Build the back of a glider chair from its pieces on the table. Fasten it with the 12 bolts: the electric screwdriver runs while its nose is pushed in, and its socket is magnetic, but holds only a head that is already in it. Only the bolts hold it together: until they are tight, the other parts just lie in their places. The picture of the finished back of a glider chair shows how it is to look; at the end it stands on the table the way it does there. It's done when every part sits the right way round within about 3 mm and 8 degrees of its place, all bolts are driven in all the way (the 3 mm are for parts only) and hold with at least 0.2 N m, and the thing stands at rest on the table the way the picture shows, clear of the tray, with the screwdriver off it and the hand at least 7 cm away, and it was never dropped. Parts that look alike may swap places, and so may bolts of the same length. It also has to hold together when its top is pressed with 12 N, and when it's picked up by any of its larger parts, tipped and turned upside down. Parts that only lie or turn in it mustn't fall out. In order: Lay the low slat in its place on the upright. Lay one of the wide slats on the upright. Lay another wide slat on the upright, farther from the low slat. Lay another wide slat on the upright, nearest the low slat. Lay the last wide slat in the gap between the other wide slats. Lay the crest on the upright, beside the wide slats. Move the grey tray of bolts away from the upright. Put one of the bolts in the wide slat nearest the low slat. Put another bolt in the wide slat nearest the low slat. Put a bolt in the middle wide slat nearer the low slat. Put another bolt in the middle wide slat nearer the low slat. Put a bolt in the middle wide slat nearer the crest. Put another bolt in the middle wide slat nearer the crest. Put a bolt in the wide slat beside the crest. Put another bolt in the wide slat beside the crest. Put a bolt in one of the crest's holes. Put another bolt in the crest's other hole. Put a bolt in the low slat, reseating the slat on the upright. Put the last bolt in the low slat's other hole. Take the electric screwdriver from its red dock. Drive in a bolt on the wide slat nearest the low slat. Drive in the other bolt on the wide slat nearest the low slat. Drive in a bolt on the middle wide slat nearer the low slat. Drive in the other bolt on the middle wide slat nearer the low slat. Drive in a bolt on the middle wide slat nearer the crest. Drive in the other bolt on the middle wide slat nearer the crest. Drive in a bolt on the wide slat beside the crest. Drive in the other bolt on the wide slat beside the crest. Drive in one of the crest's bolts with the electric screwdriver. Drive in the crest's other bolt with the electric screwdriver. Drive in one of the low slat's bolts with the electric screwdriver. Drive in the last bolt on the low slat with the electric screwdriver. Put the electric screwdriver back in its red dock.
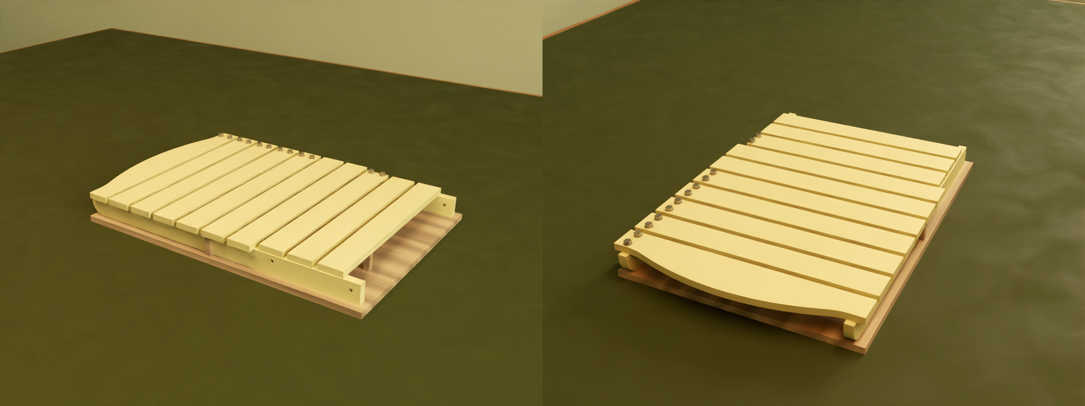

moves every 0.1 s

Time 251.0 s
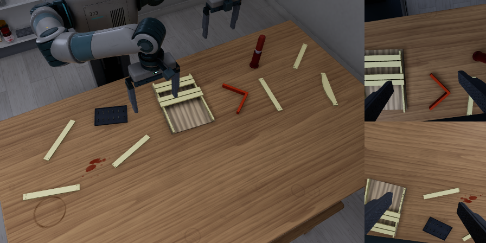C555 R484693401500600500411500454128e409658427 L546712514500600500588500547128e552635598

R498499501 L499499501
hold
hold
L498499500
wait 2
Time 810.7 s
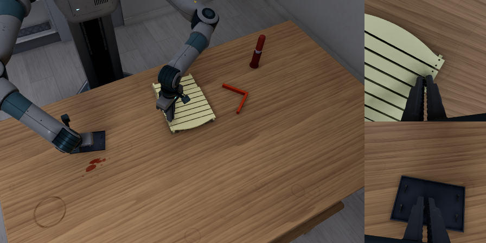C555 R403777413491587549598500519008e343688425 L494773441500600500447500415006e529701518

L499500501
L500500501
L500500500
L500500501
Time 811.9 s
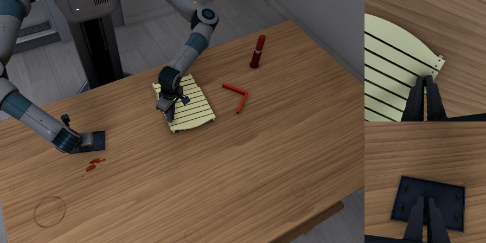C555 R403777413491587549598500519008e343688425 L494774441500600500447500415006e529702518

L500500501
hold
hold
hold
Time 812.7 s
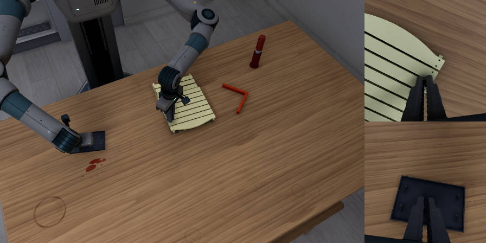C555 R403777413491587549598500519008e343688425 L494774441500600500447500415006e529702518

Le496510499
Re505498500
hold
hold
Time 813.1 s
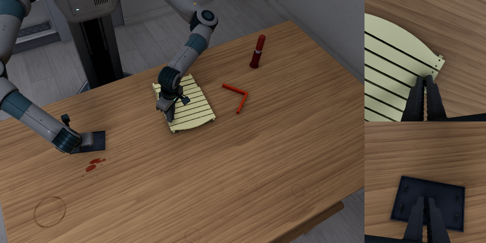C555 R403777413491587549598500519008e344687425 L494774441500600500447500415006e528704519

hold
hold
hold
hold
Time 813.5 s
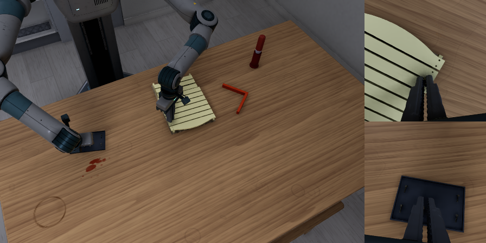C555 R403777413491587549598500519008e344687425 L494774441500600500447500415006e528704519

hold
hold
hold
hold
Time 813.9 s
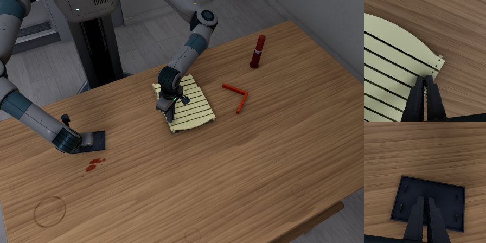C555 R403777413491587549598500519008e344687425 L494774441500600500447500415006e528704519

hold
hold
hold
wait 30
L500500501500500500506
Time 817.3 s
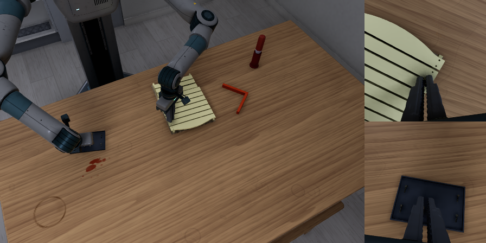C555 R403777413491587549598500519008e344687425 L494774441500600500447500415006e528704519

R500501502
R499503502
R499505502499499500500 L500499501
R499505502
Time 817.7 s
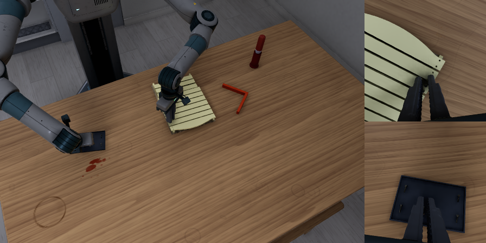C555 R403779414490587549598500519008e344688425 L494774441500600500447500415012e528704519

R499505502 L500497501
R500504502 L500495501
R500503501 L500492501
L498489502500499500500
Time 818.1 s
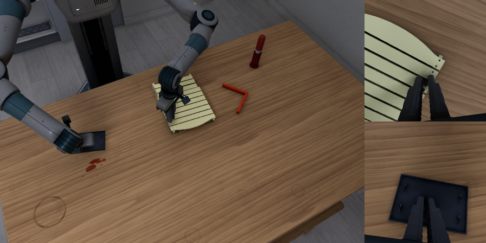C555 R402780414490587549598500520008e344689426 L494773441500600500447500415012e529704519

L494485503500497500500
R500500501500500500497 L488482504500493500524
L480480505500488500500
R500500501500500500497 L471478507500482500500
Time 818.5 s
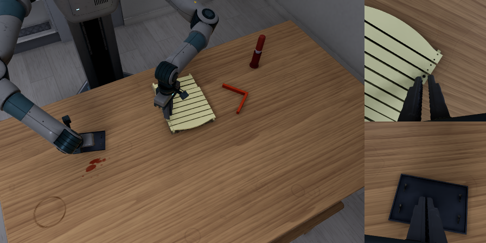C555 R402780414490587549598500520002e344689426 L490767442500600500454500411012e529702518

L462476510500477500500
L455475513500473500500
R499498501 L451475514501471500500
R499496501 L453478513501472500500
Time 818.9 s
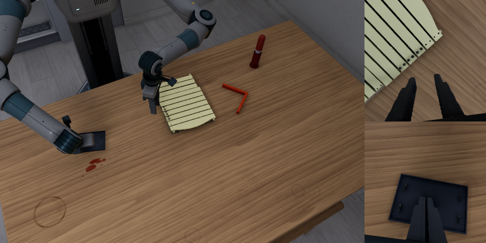C555 R403780414490587549598500520002e344689426 L475759445501600500483500401036e525701514

R500492502500499499500 L459484512501475500500e486494484
R502488503499498497500 L468491510500480500500e491490488
R507486507499496493500 L478497508500486500500
R512485510498493488500 L486502506500491501500
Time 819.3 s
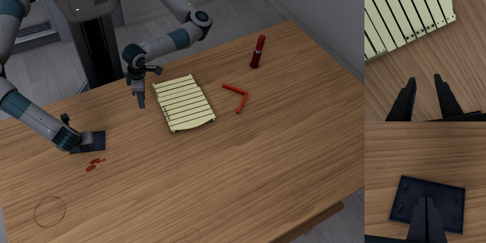C555 R403777414492588548598497522002e342687425 L463755448501600500510500400036e521699509

R518487515498489483500 L493504504
R523489518496485478500 L497505502
R528492522494482472500
R532494524492480469500
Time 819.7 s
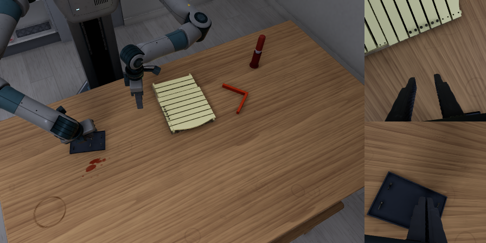C555 R411774420507590543588475539002e333686426 L461757449500600500514500401036e520700509

R534493525490479468500
R535492525488478468500
R534492525485478468500
R534492525483478469500
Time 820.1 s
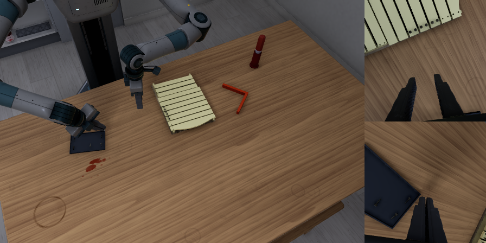C555 R423772428531588535559453565002e323690428 L461757449500600500514500401036e520700509

R534492526481479470500
R534492526479479471500e485515507
R535492525477480471500
R535493524476481473500
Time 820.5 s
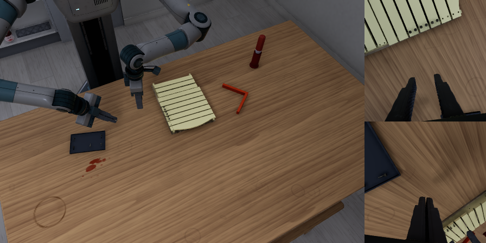C555 R435769437554581525522458588002e317695431 L461757449500600500514500401036e520700509

R533493524475483475500
R533491523475485477500
R533490522477487480500
R532491519481490484500
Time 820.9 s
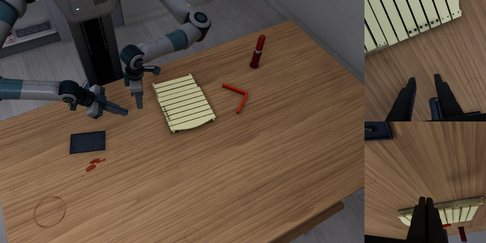C555 R447767445571568514495485599002e316702433 L461757449500600500514500401036e520700509

R528494515486493489500
R524497510491496492500e515513500
R518499507
R512499503
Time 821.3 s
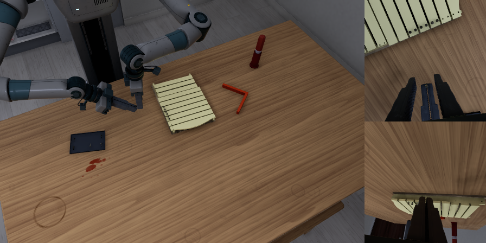C555 R456765449578562511487500599002e321707433 L461757449500600500514500401036e520700509

R506499502
L500499502
hold
hold
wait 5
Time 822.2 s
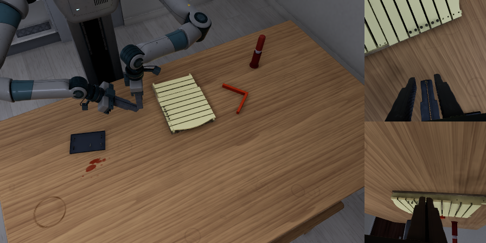C555 R458765449578561510487500599002e322708433 L461757449500600500514500401036e521700509

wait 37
L500499501500500500493
L500501501
L500502500
L500504500500500500493
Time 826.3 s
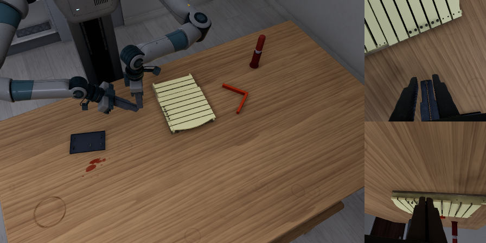C555 R458765449578561510487500599002e322708433 L461757449500600500514500401029e520701509

L500505500
L500506501500500500493
L500505501
L499505501
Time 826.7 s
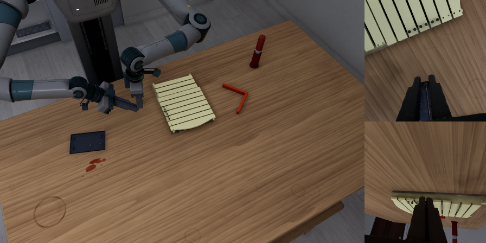C555 R458765449578561510487500599002e322708433 L461759449500600501513501401015e520702509

L499504501
L499503501
L500502501
L500501501500500500503
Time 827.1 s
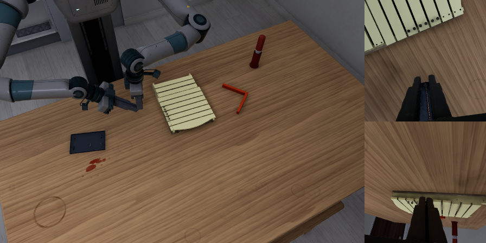C555 R458765449578561510487500599002e322708433 L461761449500600501513501401015e520702509

hold
L500499501500500500493
L500499501500500500493
L500498501500500500497
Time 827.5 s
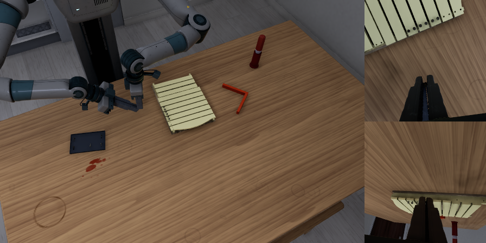C555 R458765449578561510487500599002e322708433 L461761449500600501513501401012e520703509

L500499501499500500496
L500499501499500500497
hold
hold
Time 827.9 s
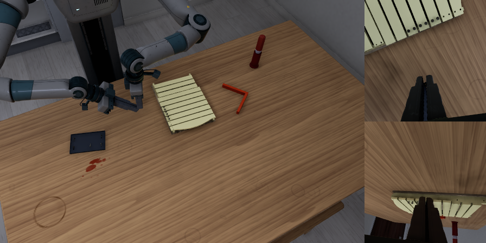C555 R458765449578561510487500599002e322708433 L461761449500600500513500401006e520703509

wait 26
R500499502499499500514
R500499502499499500507
hold
hold
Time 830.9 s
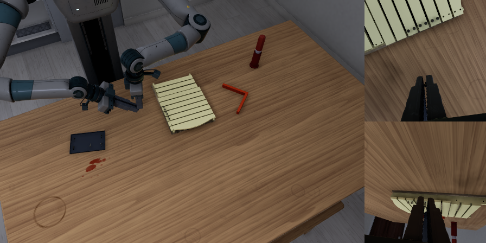C555 R458765449578561511486500599008e322708433 L461761449500600500513500401006e520703509

hold
R499499501
R497499501
R493499500 L501498502
R490499499501501501500 L502496502
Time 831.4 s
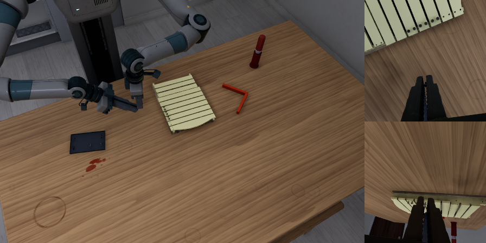C555 R456765448578562510487500599008e321707433 L461761449500600500513500401006e520703510

R486500497504502503500 L505495501500501500500
R482500495507503505500 L510495500500502500500
R478502491512506509500 L519496499500505500500
R476504488517509513500 L527497498500509500500
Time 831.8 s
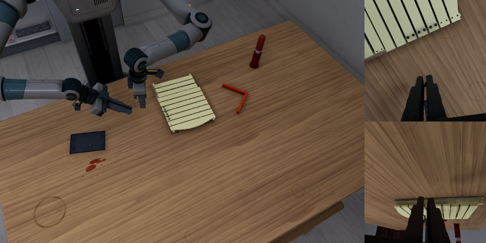C555 R449766446574566513492489599008e317704433 L465760448500600500509500400006e522701511

R474505484522512518500 L537500495500514500500
R472505480525514522500e506477492 L545504491500519500500
R471505478527517525500 L552507489500522500500
R470505478526519527500 L554508488500525500500
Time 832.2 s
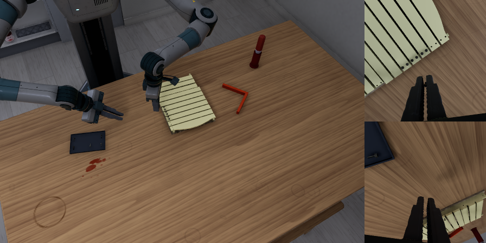C555 R439769438558578523518460590008e318696431 L481762445500600501486501401006e527699515

R469505478525520529500 L555509488499525500500
R468504478523520530500 L553509488499525500500
R468503477520521531500 L548510490499522499500
R468503476518522532500 L540511492499519499500
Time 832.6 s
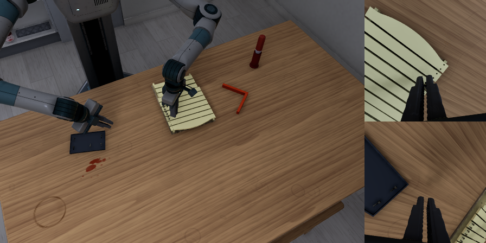C555 R428770430535587535555451567008e324691428 L500765441500600501458501409006e531697519

R468503476515523533500 L530511494499514499500
R467503476513523534500 L520511496499510500500
R468503476510522534500 L511510498
R470504477508521533500 L505509500
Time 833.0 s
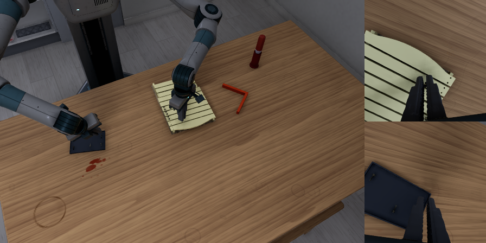C555 R417772421510589544587471539008e334686426 L507770439500600500447500415006e532698520

R474506480506519529500 L501507500500501499500
R478509485504515525500 L499505501
R484511490502511518500 L499502501
R489510494500507513500
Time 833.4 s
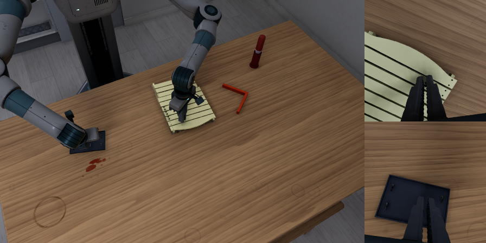C555 R409775415494587549598495521008e345686425 L507772439501600501447501415006e532699520

R494509497
R497507500
R499505500
Re508500500
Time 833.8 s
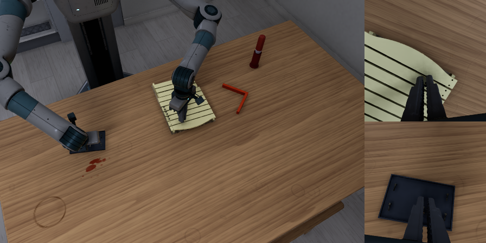C555 R408777414491587549598500519008e348688425 L507771439501600500447501415006e532699520

R500500501500500500500
hold
hold
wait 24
L494499500
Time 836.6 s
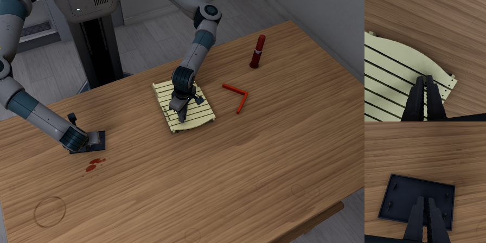C555 R408778415491587549598500519008e349687425 L507771439501600500447501415006e532699520

L482500498
L473501496
L471501496
L476500497
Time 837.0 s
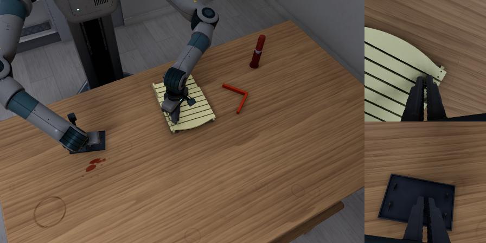C555 R408778414491587549598500519008e349687425 L498772437501600500447501415006e529700517

L484500499
L491500500
hold
L499500501
